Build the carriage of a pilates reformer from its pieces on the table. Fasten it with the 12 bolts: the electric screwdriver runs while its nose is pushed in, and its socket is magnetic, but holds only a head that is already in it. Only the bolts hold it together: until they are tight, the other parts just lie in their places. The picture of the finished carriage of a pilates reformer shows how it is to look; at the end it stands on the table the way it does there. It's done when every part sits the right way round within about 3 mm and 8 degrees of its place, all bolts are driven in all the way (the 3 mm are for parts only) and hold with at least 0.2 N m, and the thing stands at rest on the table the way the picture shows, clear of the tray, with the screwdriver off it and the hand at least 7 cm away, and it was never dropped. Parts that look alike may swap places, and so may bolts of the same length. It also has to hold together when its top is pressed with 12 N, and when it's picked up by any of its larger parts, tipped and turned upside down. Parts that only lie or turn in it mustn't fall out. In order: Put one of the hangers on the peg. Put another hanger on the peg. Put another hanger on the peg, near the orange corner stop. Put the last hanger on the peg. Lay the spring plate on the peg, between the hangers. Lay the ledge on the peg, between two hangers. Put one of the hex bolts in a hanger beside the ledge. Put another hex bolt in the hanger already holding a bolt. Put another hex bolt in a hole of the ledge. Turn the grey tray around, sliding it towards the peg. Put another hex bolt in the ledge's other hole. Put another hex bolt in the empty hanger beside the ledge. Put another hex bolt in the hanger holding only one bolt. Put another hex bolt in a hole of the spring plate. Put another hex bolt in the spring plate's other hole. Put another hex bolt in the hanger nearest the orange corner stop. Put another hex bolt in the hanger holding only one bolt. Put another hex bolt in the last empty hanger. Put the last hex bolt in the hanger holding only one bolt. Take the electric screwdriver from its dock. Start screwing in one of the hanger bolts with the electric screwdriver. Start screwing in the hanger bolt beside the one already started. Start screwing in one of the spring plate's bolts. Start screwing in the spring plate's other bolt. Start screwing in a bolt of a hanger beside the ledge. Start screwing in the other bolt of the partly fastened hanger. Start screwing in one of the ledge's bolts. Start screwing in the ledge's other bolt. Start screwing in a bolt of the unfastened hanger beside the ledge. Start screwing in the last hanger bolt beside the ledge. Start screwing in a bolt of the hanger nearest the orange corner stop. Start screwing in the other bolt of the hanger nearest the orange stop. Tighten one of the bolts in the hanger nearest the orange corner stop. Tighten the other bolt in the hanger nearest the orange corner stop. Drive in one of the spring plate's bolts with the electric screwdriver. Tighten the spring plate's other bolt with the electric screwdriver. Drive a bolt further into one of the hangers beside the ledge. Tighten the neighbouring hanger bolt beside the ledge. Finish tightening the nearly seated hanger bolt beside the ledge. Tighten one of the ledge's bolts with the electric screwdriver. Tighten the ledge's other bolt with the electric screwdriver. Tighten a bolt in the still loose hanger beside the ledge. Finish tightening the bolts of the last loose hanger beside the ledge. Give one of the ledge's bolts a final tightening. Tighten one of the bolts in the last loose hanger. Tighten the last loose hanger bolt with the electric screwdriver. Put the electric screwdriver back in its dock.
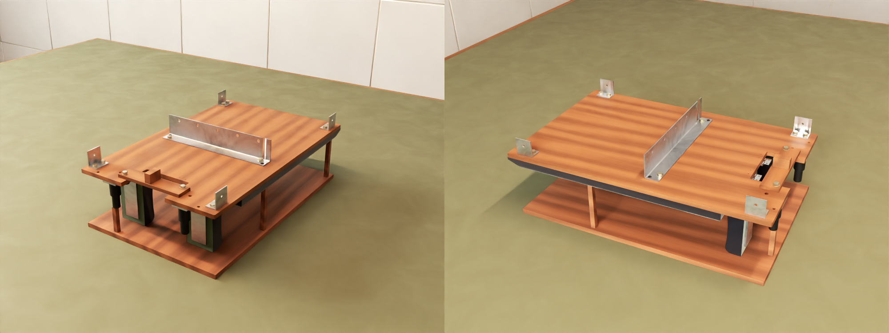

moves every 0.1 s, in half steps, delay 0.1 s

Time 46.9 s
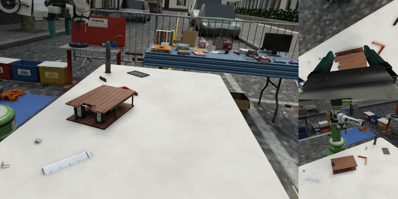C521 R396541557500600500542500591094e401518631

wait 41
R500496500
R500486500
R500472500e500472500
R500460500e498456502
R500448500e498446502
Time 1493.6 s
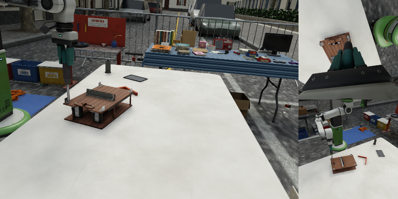C521 R418561502500600500409500542032e337495516

hold
hold
R500504500
R500498500
R500494500
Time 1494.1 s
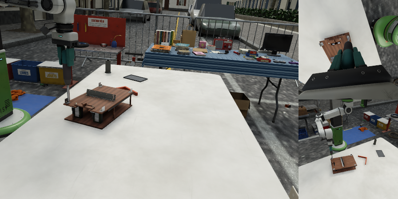C521 R418562502500600500409500542032e337496517

hold
R500502502
R500506502
R500510502
hold
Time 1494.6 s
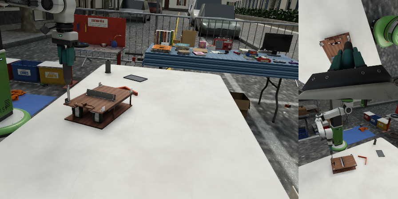C521 R418562502500600500409500542032e337495516

R500506500
hold
R500502500
R500496500
R500494500
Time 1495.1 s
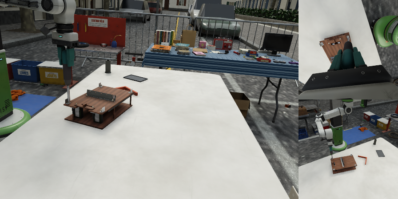C521 R418562502500600500409500542032e337496517

hold
hold
R498506502
R498512502
hold
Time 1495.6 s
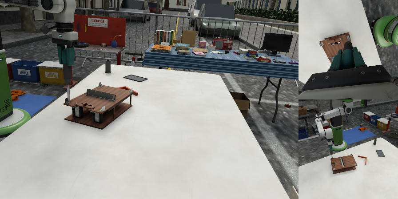C521 R418561502500600500409500542032e337495516

hold
hold
R500504500
R500498500
R500492500
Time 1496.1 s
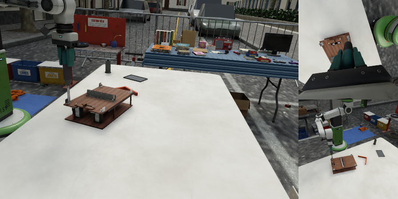C521 R418562502501600500409501542032e337496517

R498494500
hold
hold
hold
hold
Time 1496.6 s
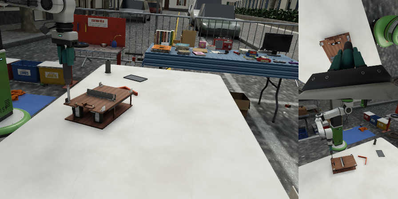C521 R418561502501600500409501542032e337495517

hold
R500500500
hold
hold
hold
